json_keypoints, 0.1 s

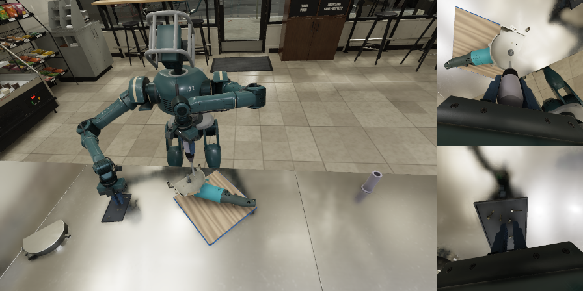R 499 -303 783, 17 2 -99, -13 99 0, 13. L 417 59 1021, 0 0 -100, -73 -69 0, 38. Base. Camera 1075 204 1618, -75 -2 -67, 2 100 -6
{"right": {"points": [478.9, -305.7, 901.1, 501.1, -319.1, 782.8, 496.7, -286.4, 782.9]}, "left": {"points": [417.1, 60.1, 1141.3, 396.5, 39.6, 1021.4, 438.3, 79.3, 1021.3]}, "base": [0.0, 0.0, 0.000]}

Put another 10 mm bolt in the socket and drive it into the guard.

{"right": {"points": [478.9, -305.8, 896.1, 501.1, -319.1, 777.8, 496.7, -286.4, 777.9]}, "left": {"points": [417.1, 60.1, 1140.3, 410.1, 52.6, 1020.4, 424.7, 66.4, 1020.3]}, "base": [0.0, 0.2, 0.000]}
